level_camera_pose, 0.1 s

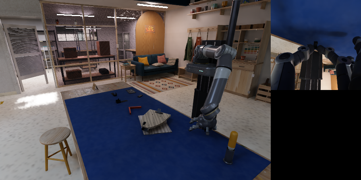R 496 631 927, 24 81 53, -92 3 39, 6, tips 0 -16 175, 30 100 173, 0 13 177, -30 100 174. Base. Camera 690, -1 33 94, 100 2 0
R624658482524581553408503539006t500500500i500500500m500500500r500500500 B500500500

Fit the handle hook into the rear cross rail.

R624656479533583546414507550000t500503499i500503499m500496499r500502498
